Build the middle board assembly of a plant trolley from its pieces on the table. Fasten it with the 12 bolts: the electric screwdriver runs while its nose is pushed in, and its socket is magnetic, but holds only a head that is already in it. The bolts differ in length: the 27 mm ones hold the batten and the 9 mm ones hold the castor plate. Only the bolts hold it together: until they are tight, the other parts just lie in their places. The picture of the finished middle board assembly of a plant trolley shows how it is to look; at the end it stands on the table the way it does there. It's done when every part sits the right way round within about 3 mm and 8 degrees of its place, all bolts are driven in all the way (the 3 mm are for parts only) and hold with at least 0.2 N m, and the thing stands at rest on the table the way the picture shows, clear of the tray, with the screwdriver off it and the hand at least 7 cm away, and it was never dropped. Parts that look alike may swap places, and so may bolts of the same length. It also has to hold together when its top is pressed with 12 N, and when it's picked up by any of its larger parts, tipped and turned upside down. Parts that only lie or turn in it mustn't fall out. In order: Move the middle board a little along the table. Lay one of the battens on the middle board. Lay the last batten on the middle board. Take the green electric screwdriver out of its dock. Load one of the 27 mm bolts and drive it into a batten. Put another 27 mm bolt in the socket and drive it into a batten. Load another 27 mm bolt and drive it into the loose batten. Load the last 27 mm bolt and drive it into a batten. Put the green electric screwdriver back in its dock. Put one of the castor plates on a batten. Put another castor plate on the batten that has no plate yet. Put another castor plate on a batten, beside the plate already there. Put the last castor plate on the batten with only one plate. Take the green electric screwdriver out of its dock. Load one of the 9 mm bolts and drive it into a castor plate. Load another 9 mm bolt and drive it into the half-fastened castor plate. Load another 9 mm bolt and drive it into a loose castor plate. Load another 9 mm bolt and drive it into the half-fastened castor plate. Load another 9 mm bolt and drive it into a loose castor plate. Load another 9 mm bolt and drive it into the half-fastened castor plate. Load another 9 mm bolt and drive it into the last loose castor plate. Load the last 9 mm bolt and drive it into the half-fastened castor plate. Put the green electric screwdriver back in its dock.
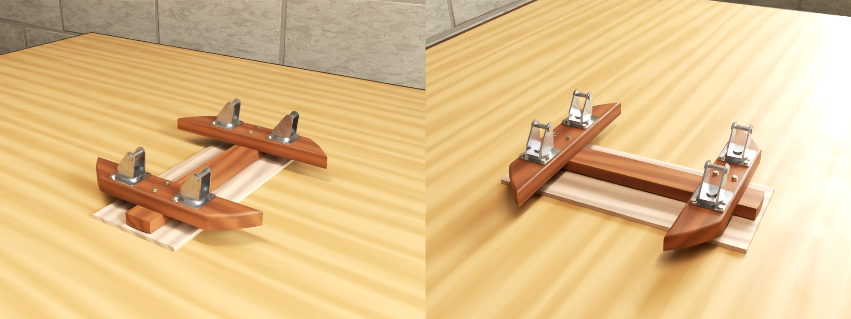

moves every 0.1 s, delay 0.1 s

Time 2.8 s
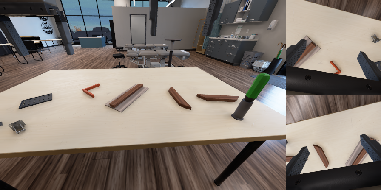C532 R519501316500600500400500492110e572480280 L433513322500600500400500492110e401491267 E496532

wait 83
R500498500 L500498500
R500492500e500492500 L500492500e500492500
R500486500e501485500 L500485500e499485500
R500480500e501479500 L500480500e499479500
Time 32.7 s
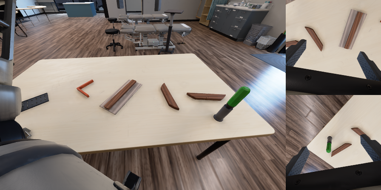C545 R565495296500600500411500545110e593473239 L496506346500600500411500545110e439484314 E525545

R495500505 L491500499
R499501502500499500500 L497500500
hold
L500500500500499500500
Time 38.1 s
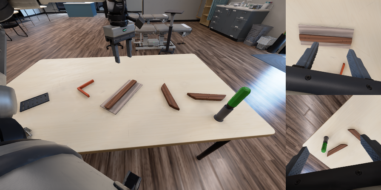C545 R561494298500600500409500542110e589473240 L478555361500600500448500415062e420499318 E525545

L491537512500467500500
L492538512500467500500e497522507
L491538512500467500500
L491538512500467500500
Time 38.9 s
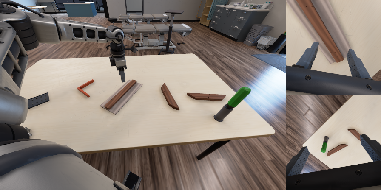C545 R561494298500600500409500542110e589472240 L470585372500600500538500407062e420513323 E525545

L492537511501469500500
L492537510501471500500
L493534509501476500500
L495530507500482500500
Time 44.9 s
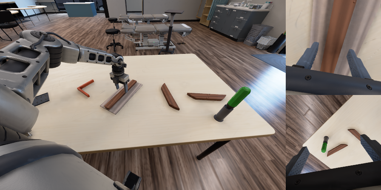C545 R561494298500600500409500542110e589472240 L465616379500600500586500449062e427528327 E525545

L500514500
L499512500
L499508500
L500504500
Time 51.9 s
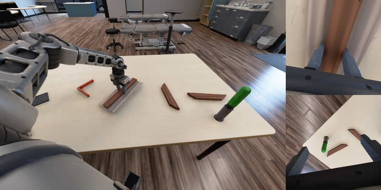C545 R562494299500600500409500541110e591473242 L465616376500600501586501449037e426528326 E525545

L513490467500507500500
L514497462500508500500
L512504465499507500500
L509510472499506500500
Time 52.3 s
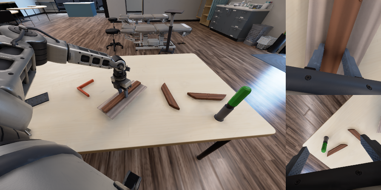C545 R562494299500600500409500541110e591473242 L472613360499600500580501440037e420524323 E525545

L506514483
L503516491e500513500
Re502498500 L501513497500501500500
L499509499e500508500
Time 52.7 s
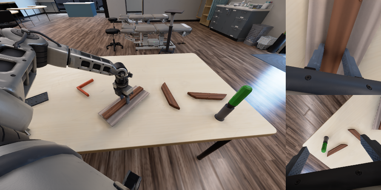C544 R562493299500600500409500541110e590472242 L473618355499600500578501437037e420526323 E525545

Re505495500 L501504501
L499505499e500506500
Re503496499
L499502499
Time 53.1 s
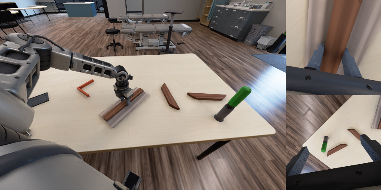C545 R562494299500600500409500541110e591473242 L473621355499600500577501437037e421528323 E525545

hold
hold
hold
hold
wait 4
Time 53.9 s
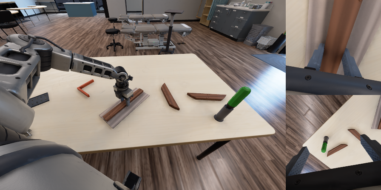C545 R562495299500600500409500541110e591473242 L473622355499600500577501437037e421529323 E525545

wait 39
L500500500500500500521
hold
hold
hold
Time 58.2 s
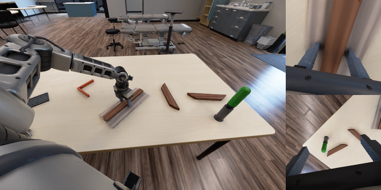C545 R562495299500600500409500541110e591473242 L473622355499600500578500437058e421529324 E525545

hold
L500496500
L500490500
L500482500
L500475500
L500468499
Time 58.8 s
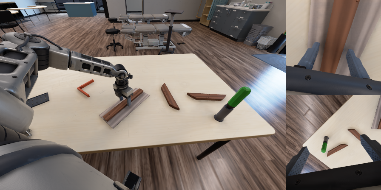C545 R562495299500600500409500541110e591473242 L473618355500600500577501437058e419527323 E525545

L500461500
L500456500
L500453500
L500451501
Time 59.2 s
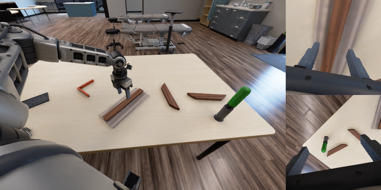C545 R562495299500600500409500541110e591473242 L473601355500600500578500437058e415522320 E525545

L500449500
L500449500
L501450500
L501455500e501483497
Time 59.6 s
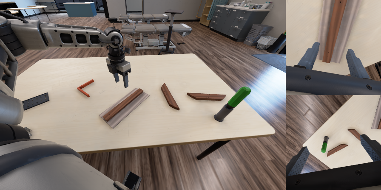C545 R562495299500600500409500541110e591473242 L473577355500600500578500437058e412514317 E525545

L500462500
L500473500
L500483500
L500492500
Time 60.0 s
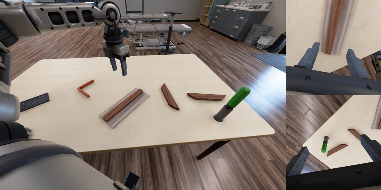C545 R561495298500600500409500542110e589472240 L473562355500600500577500436058e411509317 E525545

L500497500
hold
hold
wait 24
R501500499 L501500500 B501500495
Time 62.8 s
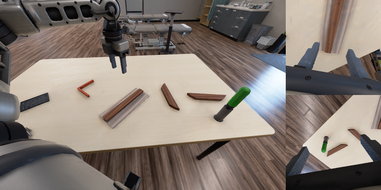C545 R561494298500600500409500542110e589472240 L473561355499600500577500436058e411509317 E525545

R503500497500501500500 L506500501500501500500 B503500485
R508500494500503500500 L515500503500503500500 B506500473
R512501491500505500500 L521500503500504500500 B509500462
R514501489500505500500 L523500503500505500500 B511499452
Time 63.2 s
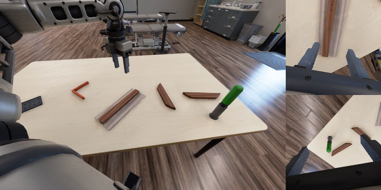C545 R564494295500600500411500546110e591473239 L479560357500600500574500432058e414508319 E525545

R513500488500504500500 L522500503500505500500 B513499443
R511499489500504500500 L521500502500504500500 B515499435
R509500490500504500500e504500489 L518501501500504500500 B516499429
R507500492500503500500 L515501501500503500500e513496504 B517499425
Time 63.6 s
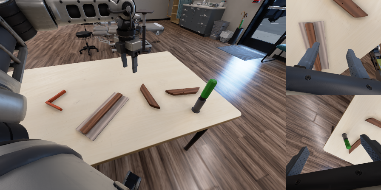C545 R573499288500600500417500556110e597477228 L495565358500600500566500425058e430511328 E525545

R506499493500502500500 L512499501500502500500 B517499423
R504500495500502500500 L508499501500502500500 B517499422
L504501500 B517499423
B517499425
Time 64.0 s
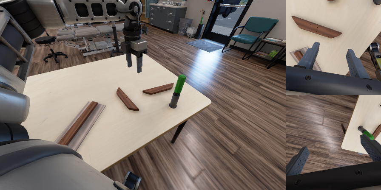C544 R573496287500600500417500556110e598475230 L496563357499600499566500425058e428508323 E525545

R499499501 L497499500 B516499430
R497499503499499500500 L493500499501499500500 B514499436
R494500506499497500500 L489500499501497500500 B513499444
R492500508500497500500 L486500499500496499500 B511499453
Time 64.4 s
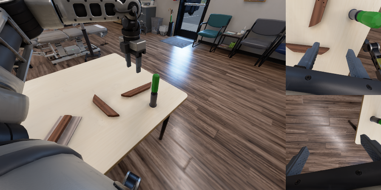C545 R572498287500600500417500555110e597477228 L493564357499600500566501425058e429510325 E525545

R491500510500496500500 L483500499500496500500 B508500463
R490500510500496500500 L479500498500496500500 B505500474
R487500510500495500500 L477500497500496500500 B503500486
R487500511501495500500 L476500497500495500500
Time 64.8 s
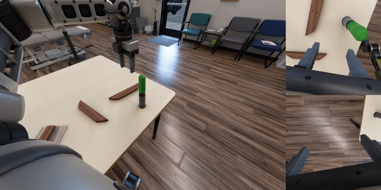C545 R566499292500600500413500549110e594477234 L482565356500600500572500431058e420511321 E525545

R488500511500496500500 L479500497500495500500
R491500508500497500500 L485500497
R496500504500498500500 L492500498500499500500
R499500501
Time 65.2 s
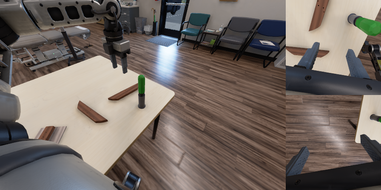C545 R562499297500600500410500543110e590477239 L474565354500600500576500435058e413513317 E525545

L499500500
hold
hold
hold
